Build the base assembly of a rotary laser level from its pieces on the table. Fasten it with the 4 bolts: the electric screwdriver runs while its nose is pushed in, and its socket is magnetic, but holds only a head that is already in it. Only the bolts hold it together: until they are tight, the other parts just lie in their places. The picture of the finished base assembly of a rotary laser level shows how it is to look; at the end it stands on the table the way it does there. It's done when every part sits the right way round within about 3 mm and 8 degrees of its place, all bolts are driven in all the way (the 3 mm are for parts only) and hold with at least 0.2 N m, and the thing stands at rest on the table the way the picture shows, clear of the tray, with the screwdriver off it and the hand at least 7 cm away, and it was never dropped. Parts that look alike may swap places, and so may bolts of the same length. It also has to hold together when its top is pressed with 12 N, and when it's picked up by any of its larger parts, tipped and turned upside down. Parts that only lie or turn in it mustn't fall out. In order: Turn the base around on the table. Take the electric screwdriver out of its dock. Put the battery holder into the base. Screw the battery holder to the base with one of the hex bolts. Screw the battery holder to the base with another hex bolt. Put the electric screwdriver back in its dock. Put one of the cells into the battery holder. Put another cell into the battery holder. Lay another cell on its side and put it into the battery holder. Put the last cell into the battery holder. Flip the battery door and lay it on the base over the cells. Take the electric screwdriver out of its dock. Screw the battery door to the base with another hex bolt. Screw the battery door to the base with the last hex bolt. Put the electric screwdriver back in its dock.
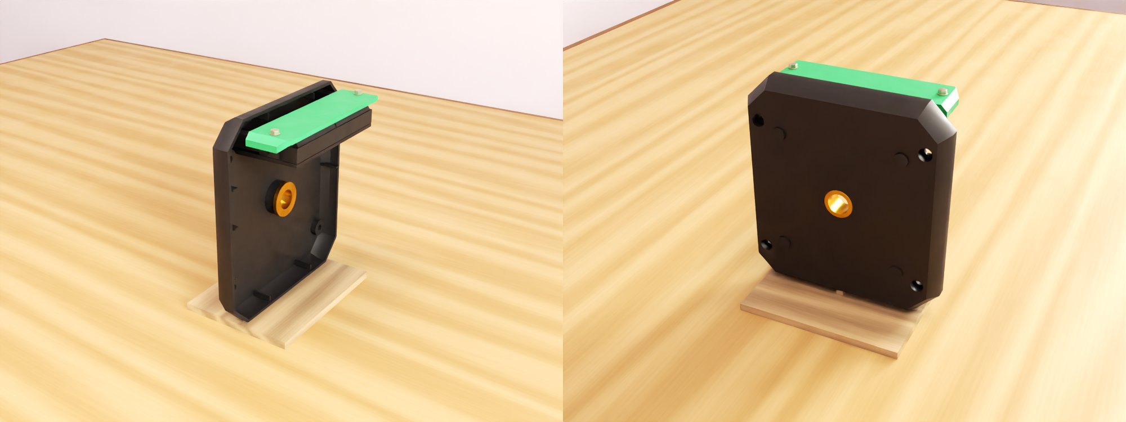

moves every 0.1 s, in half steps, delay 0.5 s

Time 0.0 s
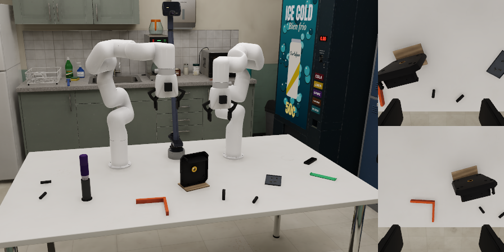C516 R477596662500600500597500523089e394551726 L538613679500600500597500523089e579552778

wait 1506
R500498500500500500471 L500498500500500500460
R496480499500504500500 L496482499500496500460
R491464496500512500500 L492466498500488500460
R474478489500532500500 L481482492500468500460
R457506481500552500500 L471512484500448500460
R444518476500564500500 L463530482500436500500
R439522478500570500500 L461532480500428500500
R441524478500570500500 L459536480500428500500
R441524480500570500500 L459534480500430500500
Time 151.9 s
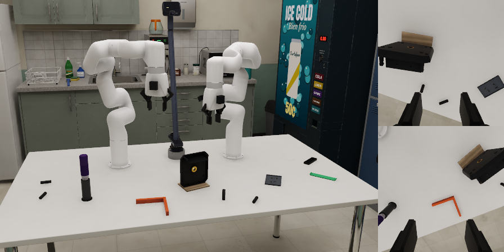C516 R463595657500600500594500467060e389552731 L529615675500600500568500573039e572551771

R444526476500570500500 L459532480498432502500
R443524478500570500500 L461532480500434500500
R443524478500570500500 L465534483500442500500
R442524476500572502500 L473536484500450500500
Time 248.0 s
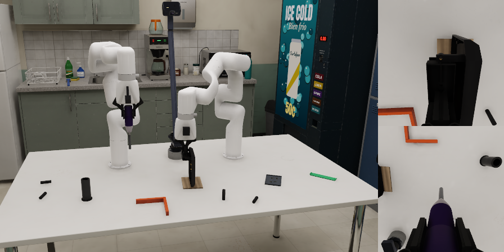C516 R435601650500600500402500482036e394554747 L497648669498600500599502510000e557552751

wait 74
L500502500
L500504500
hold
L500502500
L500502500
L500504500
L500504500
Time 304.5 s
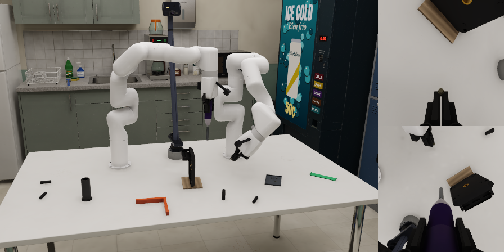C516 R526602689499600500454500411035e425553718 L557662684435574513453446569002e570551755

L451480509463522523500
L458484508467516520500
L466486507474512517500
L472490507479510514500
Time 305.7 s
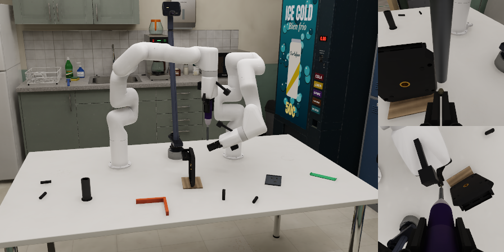C516 R526602689499600500454500411035e425553718 L529651689411545508510500600002e568550760

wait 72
R500506498
R500514498
R500518498
R500514500
R500514502
R500512500500496500500
R500506500500464500500
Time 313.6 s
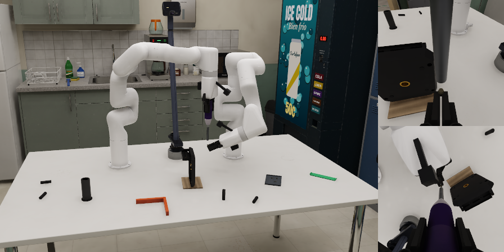C516 R526603689499600500454500411035e425553718 L529651689411545508509500600002e568550760

R500502502500422500500
R499500504500400500500
R500500502500402500500 L500498500
R500500500500466500500
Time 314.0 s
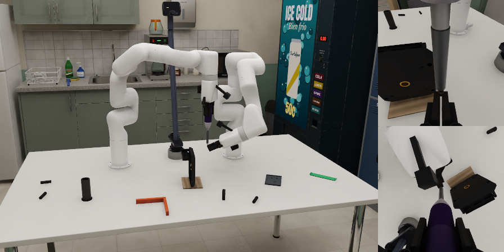C516 R526607689499600500454500411035e424553718 L529651689411545508509500600002e568550760

R500500498500552500500
R500500498500594500500
R500500498500604500500
R500500498498606500500
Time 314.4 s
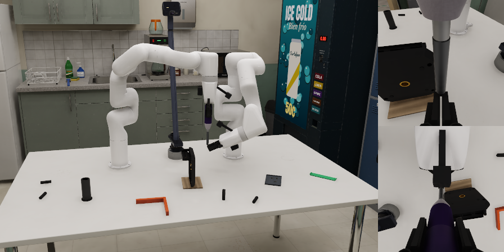C516 R526608689499600500501500400035e424553718 L529651689411545508509500600002e568550760

R498500498500606500500
R498500498500594500500
R498500498500574500500
R500502502498510500500
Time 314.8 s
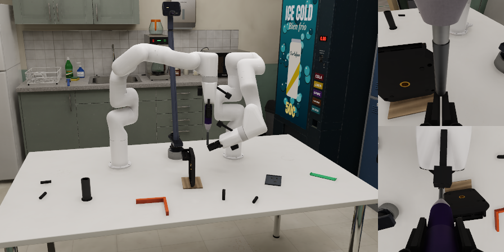C516 R526608689500600500484500401036e424553718 L529651689411545508509500600002e568550760

R502502500500444500500
R502502500500438500500
R500500500500472500500
R500500500
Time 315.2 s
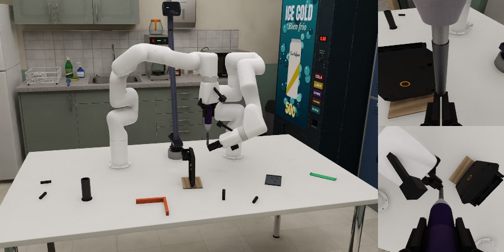C516 R526608688500600501420500440035e424553718 L529651689411545508509500600001e568550760

hold
hold
hold
hold
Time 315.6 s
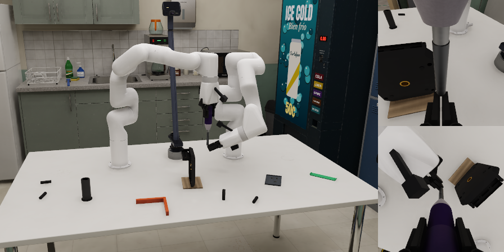C516 R526609689499600500432500426035e424553718 L529651689411545508509500600002e568550760

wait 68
R500502500 L500500500
hold
hold
hold
hold
hold
hold
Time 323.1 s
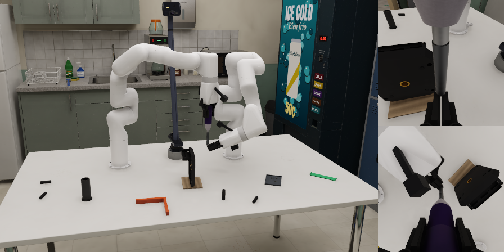C516 R526609689499600500433500426035e424553718 L529651689411545508509500600002e568550759

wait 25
L500498500500500500514
L500498500500500500508
hold
hold
R502498502
hold
R500494500
R500492500 L502500500
R500490500 L504498499
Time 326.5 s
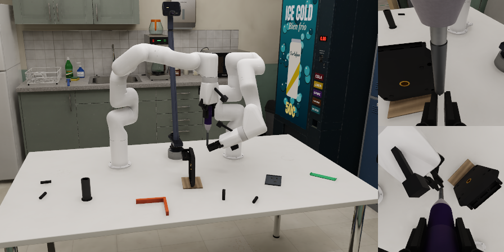C516 R526609688499600500433499426035e424553718 L529651689411545508509500600013e568550760

R500486500 L507496497
R500482500 L509496498
R502476500 L513494498
R498476498 L515494499
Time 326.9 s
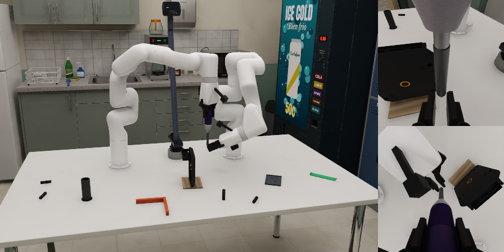C516 R526609689499600500433500426035e424553718 L529651689411545508509500600014e568550760

R478480479
R456484454500502500500 L502498500
R439488437
R431490437500502500500 L496498499500500500495
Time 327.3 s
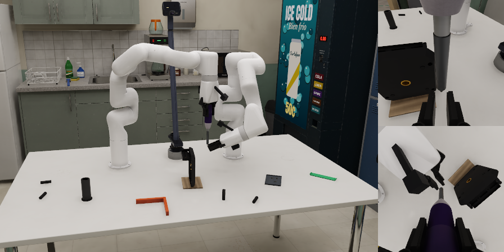C516 R526607689499600500433500426035e424553718 L530650689411545508510500600014e568550760

R430486435 L478486496500496498500
R433484438500504500500 L455472491499494494500
R441488449 L440460486500492492504
R451492458 L433456487500490492500e499504565
